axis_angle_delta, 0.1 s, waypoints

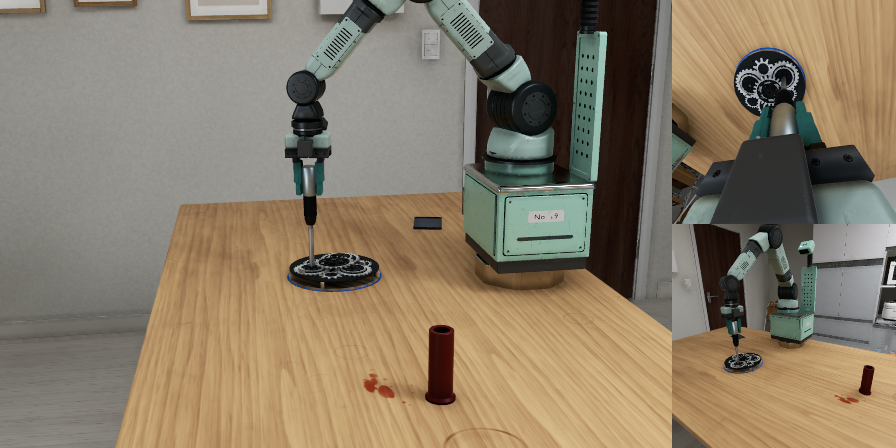R 466 -58 211, 0 0 -100, 97 -26 0, 34. Camera 613 1656 594, -11 -96 -26, -99 12 -2

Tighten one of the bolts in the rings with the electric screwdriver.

position: 0.0 0.0 -0.5; rotation: 0.11 -0.99 0.05 0.5; gripper: 0.0
